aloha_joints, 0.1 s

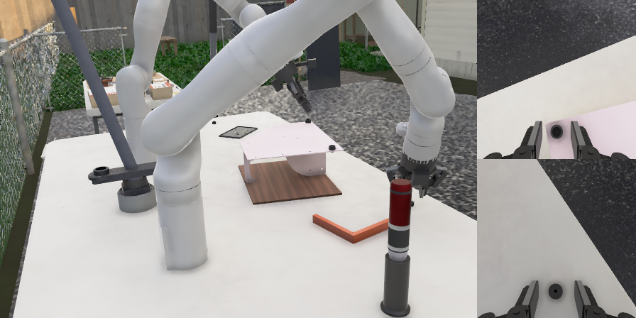R joints -30 53 -27 92 -14 32 88, 626 -318 46, 23 44 -87, 88 -47 0, 40. L joints 33 23 11 112 -18 16 17, 554 108 186, 45 -21 -87, -41 -91 0, 32. Camera -79 -1207 510, 28 91 -32, 95 -31 -6
[0.569, 0.398, 0.200, 1.957, -0.319, 0.283, 0.303, 0.37, -0.531, 0.923, -0.478, 1.614, -0.247, 0.551, 1.542, 0.47]

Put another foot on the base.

[0.570, 0.398, 0.201, 1.957, -0.318, 0.283, 0.303, 0.37, -0.534, 0.946, -0.480, 1.619, -0.244, 0.525, 1.552, 0.47]
